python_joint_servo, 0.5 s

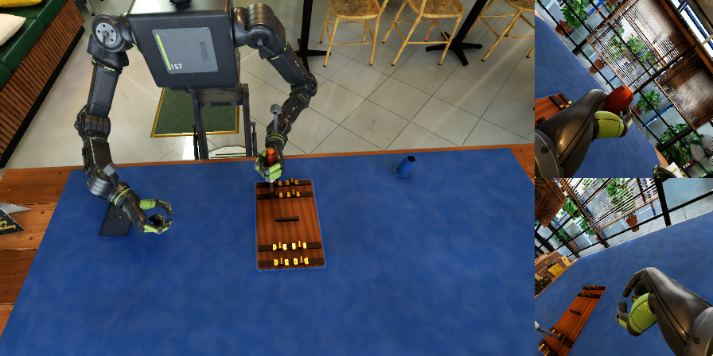R joints 29 30 -32 92 80 -40 33, 537 -49 125, -8 90 -42, 100 8 -1, 2, tips 18 35 107, 18 60 108, 7 44 74, -10 40 66, -21 39 60. L joints -15 32 -9 127 -31 -15 145, 458 187 206, 64 -77 5, -76 -64 -11, 0, tips 35 -64 102, 20 -37 68, 5 -36 68, -9 -32 64, -22 -30 62. Torso joints 390. Base. Camera 860 225 824, -53 0 -85, 4 100 -2
right.servo_j([0.500, 0.531, -0.560, 1.609, 1.391, -0.706, 0.579])
right.gripper.move(0.002)
right.move_thumb(0.018, 0.035, 0.107)
right.move_index(0.018, 0.060, 0.108)
right.move_middle(0.007, 0.044, 0.074)
right.move_ring(-0.010, 0.040, 0.066)
right.move_little(-0.021, 0.039, 0.060)
left.servo_j([-0.257, 0.562, -0.153, 2.217, -0.548, -0.255, 2.524])
left.gripper.move(0.000)
left.move_thumb(0.035, -0.064, 0.102)
left.move_index(0.020, -0.037, 0.068)
left.move_middle(0.005, -0.036, 0.068)
left.move_ring(-0.009, -0.032, 0.064)
left.move_little(-0.022, -0.030, 0.062)
torso.move(0.390)
base.move(0.000, 0.000, 0.000)

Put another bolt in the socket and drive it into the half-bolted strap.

right.move_thumb(0.018, 0.034, 0.107)
right.move_index(0.018, 0.059, 0.108)
right.move_middle(0.007, 0.044, 0.073)
right.move_little(-0.021, 0.040, 0.059)
left.servo_j([-0.261, 0.554, -0.152, 2.204, -0.554, -0.241, 2.519])
left.move_thumb(0.035, -0.066, 0.102)
left.move_index(0.021, -0.047, 0.058)
left.move_middle(0.005, -0.046, 0.059)
left.move_ring(-0.011, -0.044, 0.053)
left.move_little(-0.023, -0.041, 0.047)
